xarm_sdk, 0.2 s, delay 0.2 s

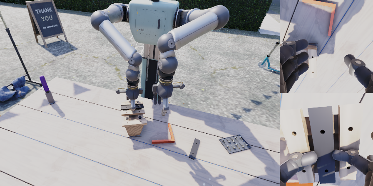R 526 27 124, -1 -2 -100, -90 -44 2, 23, tips 0 -23 130, 23 78 145, 0 17 133, -23 78 145. L 625 217 266, 0 0 -100, 90 44 0, 59, tips 0 39 145, 23 -38 146, 0 -38 146, -23 -38 147. Base. Camera 1225 291 807, -75 -24 -61, -32 95 3
right.set_servo_cartesian([526.4, 26.5, 123.5, 179.1, -0.7, -63.9])
right.set_gripper_position(153)
right.move_thumb(0.0, -23.3, 129.9)
right.move_index(23.0, 78.3, 144.9)
right.move_middle(0.0, 17.1, 132.9)
right.move_ring(-23.0, 78.2, 145.0)
left.set_servo_cartesian([625.0, 216.9, 265.9, 180.0, 0.0, 116.0])
left.set_gripper_position(401)
left.move_thumb(0.0, 39.4, 144.9)
left.move_index(23.0, -37.9, 146.2)
left.move_middle(0.0, -37.7, 146.5)
left.move_ring(-23.0, -38.3, 146.6)
base.move(0.0, 0.0, 0.0)

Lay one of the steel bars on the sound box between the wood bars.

right.set_servo_cartesian([526.5, 27.0, 123.7, 179.1, -0.7, -63.9])
right.set_gripper_position(171)
right.move_thumb(0.0, -24.3, 129.9)
right.move_index(23.0, 80.1, 144.0)
right.move_middle(0.0, 19.0, 133.0)
right.move_ring(-23.0, 80.0, 144.1)
left.set_servo_cartesian([624.9, 217.0, 265.9, 179.9, -0.1, 116.0])
left.set_gripper_position(402)
left.move_thumb(0.0, 39.8, 145.0)
left.move_index(23.0, -38.3, 146.2)
left.move_middle(0.0, -38.1, 146.5)
left.move_ring(-23.0, -38.5, 146.7)
base.move(-0.1, -0.1, 0.0)
